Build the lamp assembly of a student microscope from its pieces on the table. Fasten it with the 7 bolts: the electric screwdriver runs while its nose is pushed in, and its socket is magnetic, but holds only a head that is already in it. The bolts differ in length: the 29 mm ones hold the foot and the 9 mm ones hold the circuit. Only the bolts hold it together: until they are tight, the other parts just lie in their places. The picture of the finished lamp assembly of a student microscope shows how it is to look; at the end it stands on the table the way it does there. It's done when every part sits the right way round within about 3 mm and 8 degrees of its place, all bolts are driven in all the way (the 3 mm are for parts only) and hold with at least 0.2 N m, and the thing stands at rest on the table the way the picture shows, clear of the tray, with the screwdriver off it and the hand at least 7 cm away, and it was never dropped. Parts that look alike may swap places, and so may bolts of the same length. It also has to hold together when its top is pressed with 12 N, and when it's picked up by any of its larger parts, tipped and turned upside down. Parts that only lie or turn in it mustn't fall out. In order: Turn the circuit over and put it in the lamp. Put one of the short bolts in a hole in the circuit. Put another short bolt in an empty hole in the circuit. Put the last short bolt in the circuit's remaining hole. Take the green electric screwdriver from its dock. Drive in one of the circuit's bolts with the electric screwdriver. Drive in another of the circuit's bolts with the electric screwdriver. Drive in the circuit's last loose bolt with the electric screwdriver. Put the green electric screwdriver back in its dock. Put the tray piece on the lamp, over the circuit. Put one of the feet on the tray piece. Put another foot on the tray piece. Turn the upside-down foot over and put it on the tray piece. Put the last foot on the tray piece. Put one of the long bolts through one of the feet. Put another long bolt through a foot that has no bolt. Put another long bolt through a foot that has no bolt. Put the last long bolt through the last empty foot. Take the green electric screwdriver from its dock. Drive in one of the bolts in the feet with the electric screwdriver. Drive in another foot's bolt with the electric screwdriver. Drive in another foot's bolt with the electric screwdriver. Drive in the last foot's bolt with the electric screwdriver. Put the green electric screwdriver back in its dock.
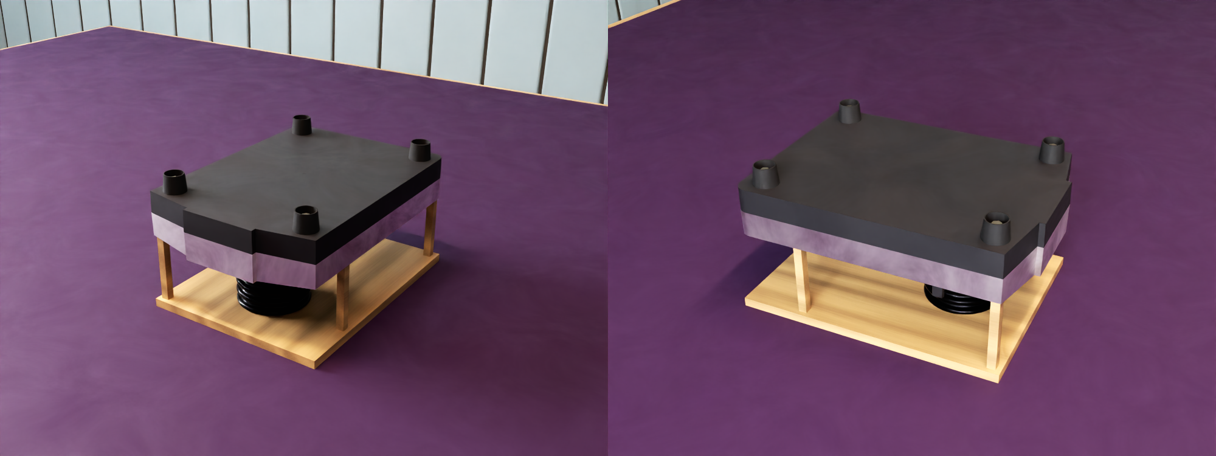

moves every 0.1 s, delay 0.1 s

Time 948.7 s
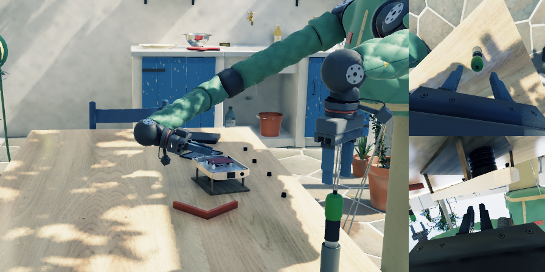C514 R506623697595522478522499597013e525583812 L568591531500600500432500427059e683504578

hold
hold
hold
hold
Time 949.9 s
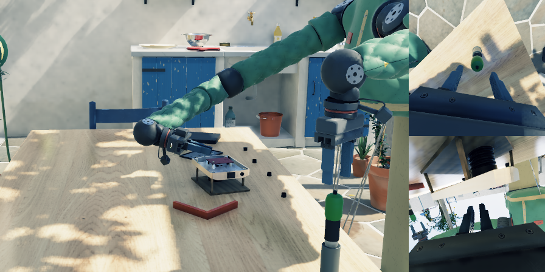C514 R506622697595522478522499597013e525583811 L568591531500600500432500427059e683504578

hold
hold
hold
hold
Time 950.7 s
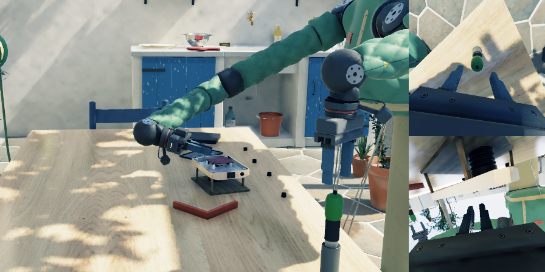C514 R506622697595522478522499597013e525583811 L568591531500600500432500427059e683504578

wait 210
R501498502
R501497505500500501500
R500496509501500504500
R499494517502500508500
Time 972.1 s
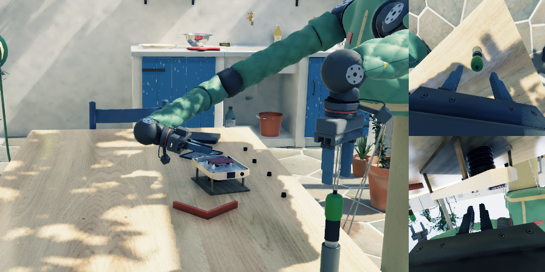C514 R506622698595523479522499597013e525583812 L568591531500600500432500427059e683504578

R498492524503500511504e490485522
R497492532504500513500
R496493536504501516500
R495496537504501517500e490479536
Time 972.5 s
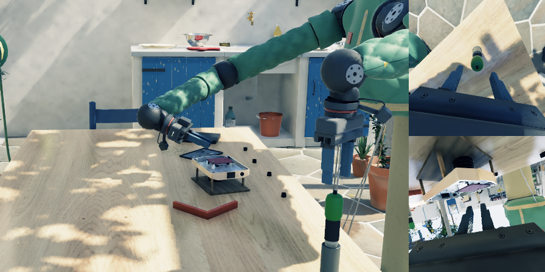C514 R505620710589541480523497597017e521577826 L568591531500600500432500427059e683504578

R495498538504501517500
R495499539505501517500
R495501539505501517500
R495503538504501517500
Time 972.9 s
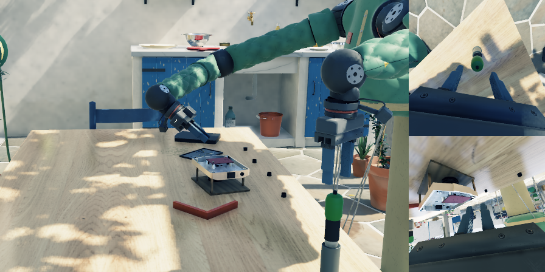C514 R503619726575564483526496597017e518568846 L568591531500600500432500427059e683504578

R495504539504501517500e499481531
R494504539504501517500
R493506539505501517500
R494508538505501517500
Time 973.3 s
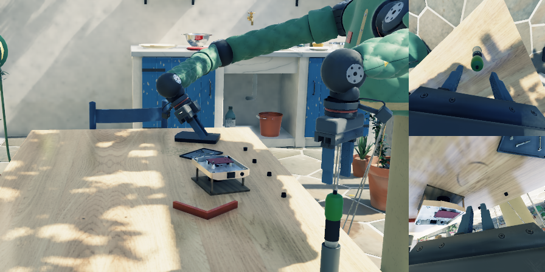C514 R501622743556582487528496596017e519559864 L568591531500600500432500427059e682504578

R494509537504501517500e503485527
R494510538504501517500
R494511538504501517500
R495513537503501517500
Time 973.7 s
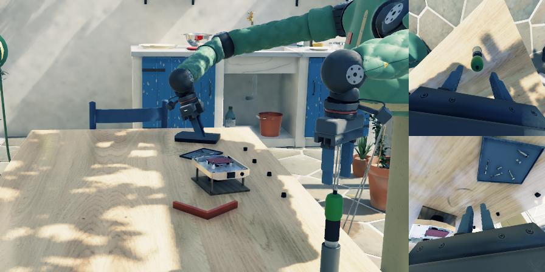C514 R499627759533594492531497595017e522553880 L568591531500600500432500427059e682504578

R494515538503502517500
R494516536504502516500e509495522
R495515530503501514500
R497512522502500510500
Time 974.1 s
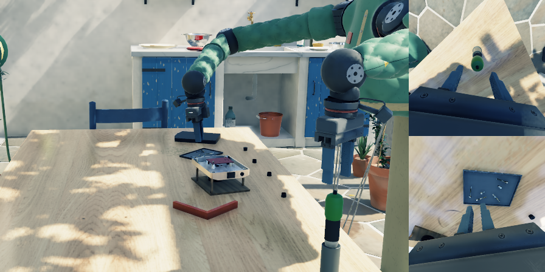C514 R496634775508600498534499594017e527550893 L568591531500600500432500427059e682504578

R498509515502500506500
R499504508501500503500
hold
R501498501
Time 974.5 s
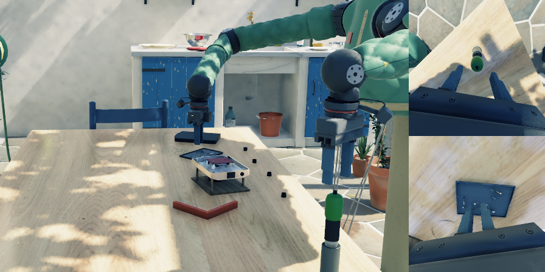C514 R495637780501600500534500594017e530550897 L568591531500600500432500427059e682505578

hold
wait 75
R501500501
R500502501500500501500
R500505501
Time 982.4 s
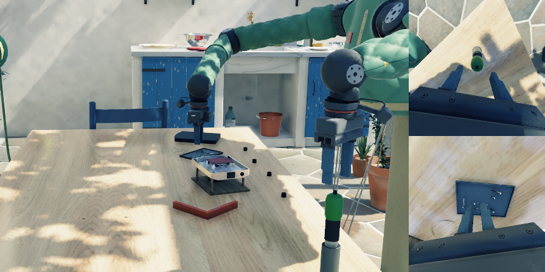C514 R495637780501600500534500594017e530550898 L568591531500600500432500427059e682504578

R500508501
R500511500
R500514500500499500500e497506491
R500514500
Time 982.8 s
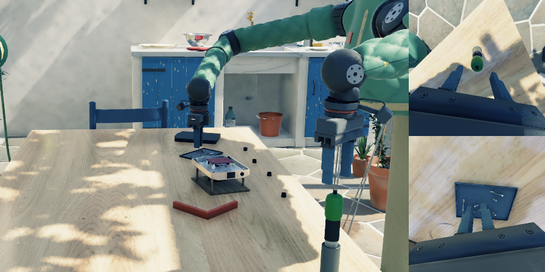C514 R495641780500600500534500594017e530552897 L568591531500600500432500427059e682504578

R500512501
R501510501
R500506500
R500504500
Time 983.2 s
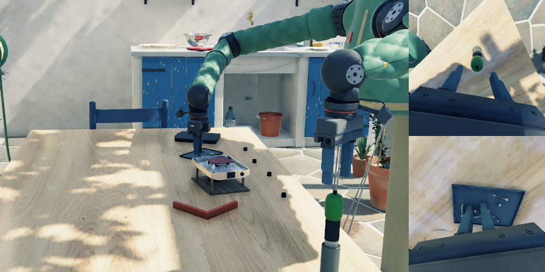C514 R495647780500600500533500594017e530554895 L568591531500600500432500427059e682504578

hold
R501500501
hold
hold
hold
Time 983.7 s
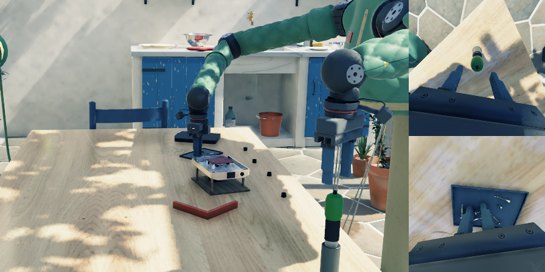C514 R495649779500600500533500594017e530555895 L568591531500600500432500427059e682504578

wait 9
R501499501500500501497
R501499501500500501496
R501499501499500500508
R501499501499500500497
R501499501500500500500
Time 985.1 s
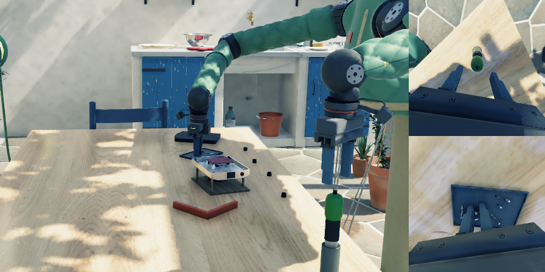C514 R495649779499600500533501594014e530555895 L568591531500600500432500427059e682504578

hold
hold
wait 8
R500498501
R500496501
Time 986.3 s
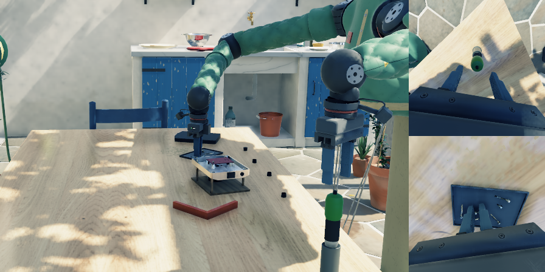C514 R495649779499600500533500594012e530555895 L568591531500600500432500427059e682504578

R501494501
R501493501
R501492501500498500500
R500492501500495500500
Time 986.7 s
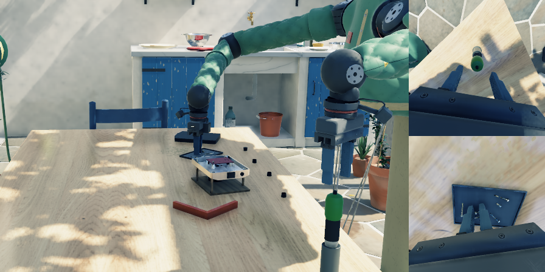C514 R495647779499600500533500594012e530554896 L568591531500600500432500427059e682504578

R499494501500491500500
R498497501500487500500e495495494
R498498501500484500500
R498498501500482500500
